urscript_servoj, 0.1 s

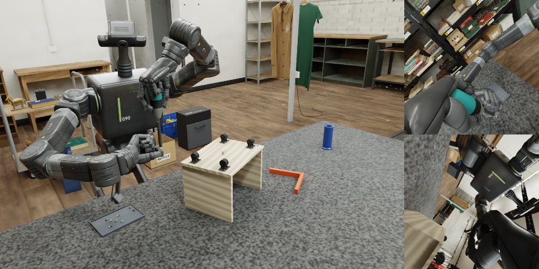R joints 77 37 -60 69 -24 93 11, 521 -88 215, 16 99 -6, -99 16 1, 0, tips 17 40 106, 19 52 108, 7 44 65, -10 42 58, -22 41 52. L joints 123 1 -80 48 126 -85 -40, 518 -100 362, 0 0 -100, 11 99 0, 29, tips 13 -21 124, 23 -64 126, 6 -65 125, -10 -43 56, -22 -42 51. Torso joints 186. Base. Camera 1336 -492 600, -77 53 -35, 57 82 -4
servoj([1.3483, 0.6456, -1.0424, 1.1996, -0.4257, 1.6235, 0.1844]) # right
rq_move(255) # right
set_thumb([0.017, 0.040, 0.106]) # right
set_index([0.019, 0.052, 0.108]) # right
set_middle([0.007, 0.044, 0.065]) # right
set_ring([-0.010, 0.042, 0.058]) # right
set_little([-0.022, 0.041, 0.052]) # right
servoj([2.1450, 0.0144, -1.3877, 0.8357, 2.2047, -1.4904, -0.7025]) # left
rq_move(178) # left
set_thumb([0.013, -0.021, 0.124]) # left
set_index([0.023, -0.064, 0.126]) # left
set_middle([0.006, -0.065, 0.125]) # left
set_ring([-0.010, -0.043, 0.056]) # left
set_little([-0.022, -0.042, 0.051]) # left
set_torso([0.186])
set_base([0.000, 0.000, 0.0000])

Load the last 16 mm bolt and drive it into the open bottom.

servoj([1.3500, 0.6444, -1.0423, 1.1956, -0.4255, 1.6261, 0.1846]) # right
set_thumb([0.019, 0.053, 0.098]) # right
set_index([0.022, 0.038, 0.098]) # right
set_middle([0.007, 0.045, 0.063]) # right
set_ring([-0.011, 0.043, 0.056]) # right
set_little([-0.021, 0.042, 0.051]) # right
servoj([2.1396, 0.0252, -1.3866, 0.8562, 2.2022, -1.4847, -0.6963]) # left
rq_move(218) # left
set_thumb([0.016, -0.049, 0.116]) # left
set_index([0.022, -0.050, 0.121]) # left
set_middle([0.006, -0.053, 0.121]) # left
set_little([-0.022, -0.041, 0.051]) # left
set_base([0.000, 0.000, -0.0002])
